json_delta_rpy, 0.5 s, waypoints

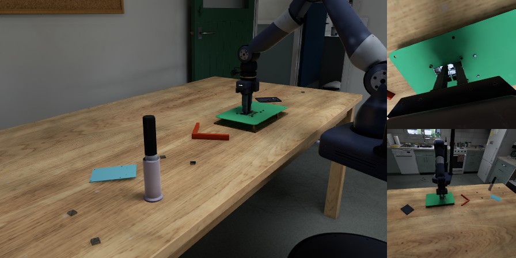R 528 142 48, 0 0 -100, 32 -95 0, 21. Base. Camera -450 1063 417, 79 -53 -33, -56 -83 -1

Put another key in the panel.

{"arm": {"position": {"x": -1.5, "y": -0.4, "z": 44.1}, "rotation": {"roll": 0.1, "pitch": 0.0, "yaw": 0.0}}, "base": {"forward": -0.1, "left": 0.1, "turn_left": 0.0}}
